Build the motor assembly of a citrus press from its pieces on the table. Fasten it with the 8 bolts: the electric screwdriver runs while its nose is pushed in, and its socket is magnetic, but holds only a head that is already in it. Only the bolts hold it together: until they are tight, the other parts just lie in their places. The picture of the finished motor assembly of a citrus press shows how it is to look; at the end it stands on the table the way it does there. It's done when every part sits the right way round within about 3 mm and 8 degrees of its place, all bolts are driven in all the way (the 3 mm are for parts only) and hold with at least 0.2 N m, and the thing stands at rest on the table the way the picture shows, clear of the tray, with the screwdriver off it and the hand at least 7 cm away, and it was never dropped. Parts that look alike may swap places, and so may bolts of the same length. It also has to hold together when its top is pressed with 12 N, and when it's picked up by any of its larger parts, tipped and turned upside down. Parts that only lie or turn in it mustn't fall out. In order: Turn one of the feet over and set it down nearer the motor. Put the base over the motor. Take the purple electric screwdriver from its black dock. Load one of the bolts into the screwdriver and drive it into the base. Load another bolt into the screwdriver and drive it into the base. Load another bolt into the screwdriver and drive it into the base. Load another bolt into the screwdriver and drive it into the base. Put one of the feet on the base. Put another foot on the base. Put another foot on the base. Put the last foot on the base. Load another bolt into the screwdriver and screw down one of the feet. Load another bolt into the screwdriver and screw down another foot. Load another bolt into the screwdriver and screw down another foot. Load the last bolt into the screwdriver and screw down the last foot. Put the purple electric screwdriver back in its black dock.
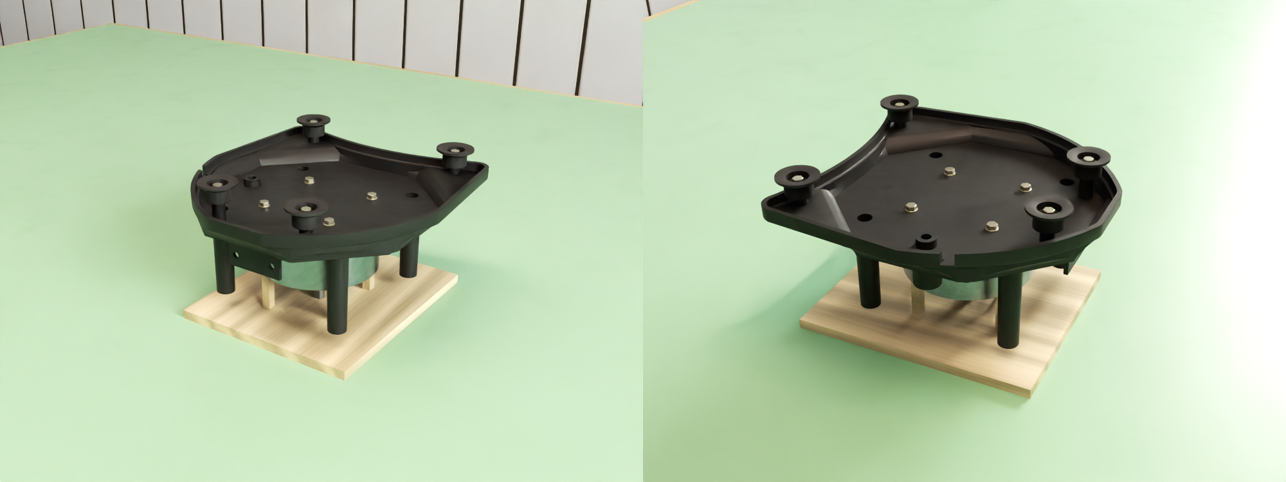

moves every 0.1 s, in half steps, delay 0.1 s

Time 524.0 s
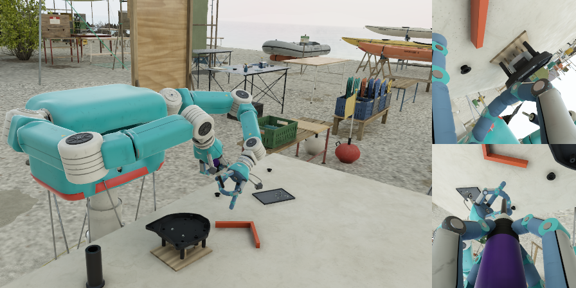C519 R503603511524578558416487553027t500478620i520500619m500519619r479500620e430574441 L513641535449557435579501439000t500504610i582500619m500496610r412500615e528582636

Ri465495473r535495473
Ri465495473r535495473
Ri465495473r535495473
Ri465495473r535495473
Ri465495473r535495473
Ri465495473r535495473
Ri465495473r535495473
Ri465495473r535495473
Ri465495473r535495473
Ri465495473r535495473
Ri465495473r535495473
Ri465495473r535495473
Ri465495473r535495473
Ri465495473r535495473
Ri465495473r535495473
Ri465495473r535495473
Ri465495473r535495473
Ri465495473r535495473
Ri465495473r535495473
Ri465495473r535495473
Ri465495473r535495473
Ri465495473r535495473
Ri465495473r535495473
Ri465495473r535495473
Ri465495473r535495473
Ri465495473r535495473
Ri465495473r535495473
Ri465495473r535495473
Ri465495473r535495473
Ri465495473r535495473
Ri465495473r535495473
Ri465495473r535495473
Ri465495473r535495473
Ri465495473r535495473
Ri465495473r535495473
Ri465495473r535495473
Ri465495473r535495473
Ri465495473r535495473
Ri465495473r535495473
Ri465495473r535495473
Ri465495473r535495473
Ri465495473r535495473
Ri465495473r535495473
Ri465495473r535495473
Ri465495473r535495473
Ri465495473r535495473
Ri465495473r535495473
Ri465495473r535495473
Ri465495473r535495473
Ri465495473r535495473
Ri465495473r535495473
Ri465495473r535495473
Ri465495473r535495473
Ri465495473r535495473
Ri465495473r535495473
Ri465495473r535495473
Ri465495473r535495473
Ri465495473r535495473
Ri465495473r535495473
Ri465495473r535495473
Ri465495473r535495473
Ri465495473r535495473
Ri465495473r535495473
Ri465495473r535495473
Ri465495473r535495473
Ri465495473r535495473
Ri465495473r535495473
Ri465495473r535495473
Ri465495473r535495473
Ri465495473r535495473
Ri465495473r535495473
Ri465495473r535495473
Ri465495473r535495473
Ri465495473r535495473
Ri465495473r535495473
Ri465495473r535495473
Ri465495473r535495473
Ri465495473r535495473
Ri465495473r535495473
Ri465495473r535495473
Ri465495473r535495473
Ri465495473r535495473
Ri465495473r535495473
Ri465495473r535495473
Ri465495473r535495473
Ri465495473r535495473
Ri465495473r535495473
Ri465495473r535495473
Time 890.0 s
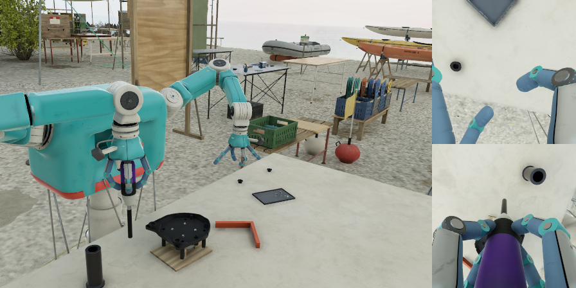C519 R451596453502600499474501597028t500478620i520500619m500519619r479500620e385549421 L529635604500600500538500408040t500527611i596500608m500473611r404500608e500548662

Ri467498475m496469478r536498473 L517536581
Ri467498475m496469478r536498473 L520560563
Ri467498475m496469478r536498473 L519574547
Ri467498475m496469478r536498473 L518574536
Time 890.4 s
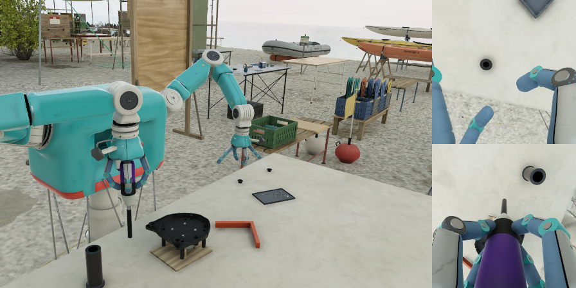C519 R451596453502600499474501597028t500478620i520500619m500519619r479500620e385549421 L532645617500600500538500408040t500527611i596500608m500473611r404500608e498547662

Ri467498475m496469478r536498473 L512558526
Ri467498475m496469478r536498473 L507536517
Ri467498475m496469478r536498473 L502516508
Ri467498475m496469478r536498473
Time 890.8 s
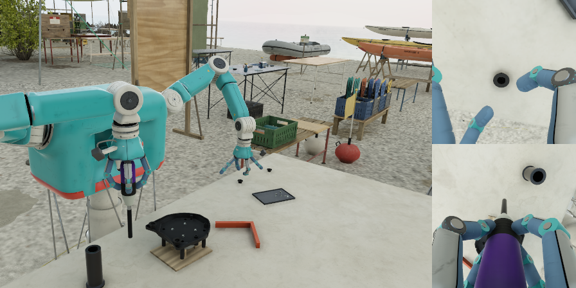C519 R451596453502600499474501597028t500478620i520500619m500519619r479500620e385549421 L535657622500600500538500408040t500527611i596500608m500473611r404500608e502552662

Ri467498475m496469478r536498473
Ri467498475m496469478r536498473
Ri467498475m496469478r536498473
Ri467498475m496469478r536498473
Ri467498475m496469478r536498473
Ri467498475m496469478r536498473
Ri467498475m496469478r536498473
Ri467498475m496469478r536498473
Ri467498475m496469478r536498473
Ri467498475m496469478r536498473
Ri467498475m496469478r536498473
Ri467498475m496469478r536498473
Ri467498475m496469478r536498473
Ri467498475m496469478r536498473
Ri467498475m496469478r536498473
Ri467498475m496469478r536498473
Ri467498475m496469478r536498473
Ri467498475m496469478r536498473
Ri467498475m496469478r536498473
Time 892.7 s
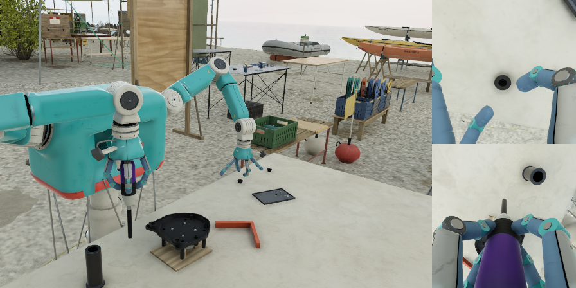C519 R451596453502600499474501597028t500478620i520500619m500519619r479500620e385549421 L535657622500600500538500408040t500527611i596500608m500473611r404500608e502552662

Ri467498475m496469478r536498473
Ri467498475m496469478r536498473
Ri467498475m496469478r536498473 L499498503t500499500m500501500
Ri467498475m496469478r536498473 L499504503t500497499i499500501m500504498r502500502
Ri467498475m496469478r536498473 L497510503t500496499i496500503m500505498r504500504
Ri467498475m496469478r536498473 L494520502i495500504r505500504
Ri467498475m496469478r536498473 L495528504i495500504m500503499r505500504
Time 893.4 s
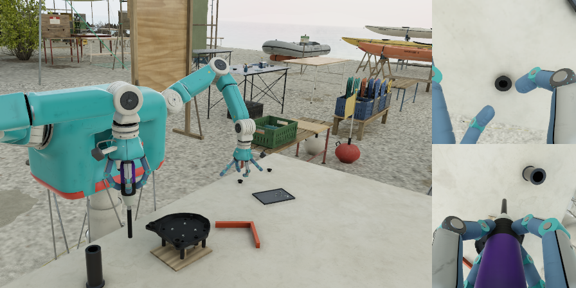C519 R451596453502600499474501597028t500478620i520500619m500519619r479500620e385549421 L534659622500600500538500408033t500524610i594500611m500477610r406500610e503554662

Ri467498475m496469478r536498473 L497530503t500498500i495500504r505500504
Ri467498475m496469478r536498473 L497526503t500501501i505500496m500498502r495500496
Ri467498475m496469478r536498473 L498516501i506500495
Ri467498475m496469478r536498473 L500508500
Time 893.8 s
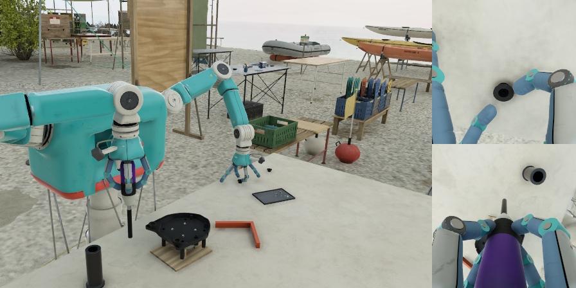C519 R451596453502600499474501597028t500478620i520500619m500519619r479500620e385549421 L534666622500600500538500408033t500523611i594500611m500477611r406500611e505558661

Ri467498475m496469478r536498473
Ri467498475m496469478r536498473 L498498501
Ri467498475m496469478r536498473 Lt500495500m500504500
Ri467498475m496469478r536498473 Lt500487500m500512500
